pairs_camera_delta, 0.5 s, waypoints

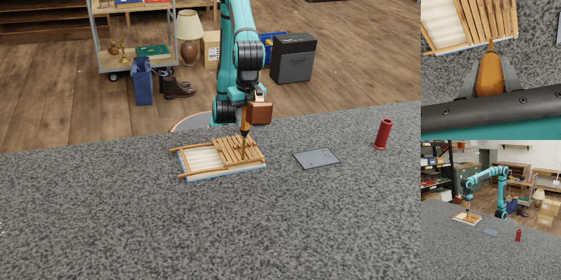R 111 -60 1213, 0 81 58, 96 -16 22, 31. Base. Camera 855, 0 -81 -58

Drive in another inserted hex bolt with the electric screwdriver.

position x=+0 y=+2 z=+2 rotation rx=+0.2 ry=+4.8 rz=+3.7 grip=-10 | base forward=+0 left=+1 turn_left=+0.0
